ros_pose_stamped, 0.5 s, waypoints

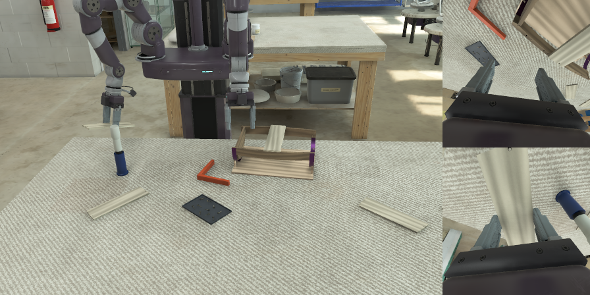R 244 -338 147, 24 -15 -96, 60 80 2, 61. L 397 222 210, 36 4 -93, -27 96 -7, 78. Base. Camera 1757 342 841, -88 -13 -46, -12 99 -4
right_pose: {position: {x: 0.2440, y: -0.3384, z: 0.1468}, orientation: {x: 0.313, y: 0.939, z: -0.036, w: 0.140}}
right_gripper: {position: 0.0606}
left_pose: {position: {x: 0.3971, y: 0.2218, z: 0.2101}, orientation: {x: -0.140, y: 0.973, z: -0.007, w: 0.184}}
left_gripper: {position: 0.0776}
base: {forward: 0.0000, left: 0.0000, turn_left: 0.000}

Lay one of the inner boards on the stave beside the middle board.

right_pose: {position: {x: 0.2819, y: -0.2773, z: 0.2317}, orientation: {x: -0.027, y: 0.957, z: 0.000, w: 0.287}}
right_gripper: {position: 0.0508}
left_pose: {position: {x: 0.3838, y: 0.1846, z: 0.2322}, orientation: {x: -0.186, y: 0.939, z: -0.114, w: 0.266}}
base: {forward: 0.0000, left: -0.0001, turn_left: 0.000}
